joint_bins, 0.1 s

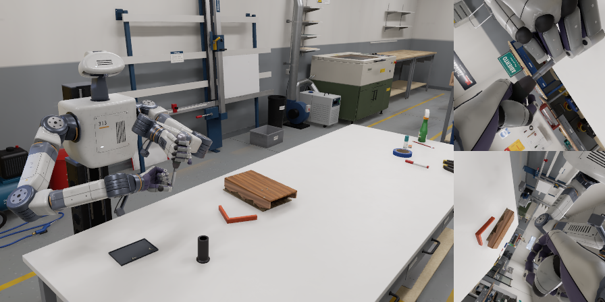R joints 51 40 -46 96 125 -58 -143, 563 -35 234, 58 78 -24, -80 60 0, 0, tips 18 40 106, 19 53 107, 7 44 68, -10 41 60, -22 40 54. L joints 74 5 -63 102 1 -109 -23, 609 26 344, 61 74 -26, -72 66 19, 0, tips 35 -64 103, 20 -39 66, 5 -37 66, -9 -31 64, -22 -30 63. Torso joints 630. Base. Camera 1545 -863 815, -63 71 -33, 74 67 3

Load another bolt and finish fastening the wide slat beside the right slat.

127 128 128 128 129 128 126 0 128 128 128 128 128 128 128 128 128 128 128 128 128 128 128 128 128 128 128 128 128 128 0 128 128 128 128 128 128 128 128 128 128 128 128 128 128 128 128 128 128 128
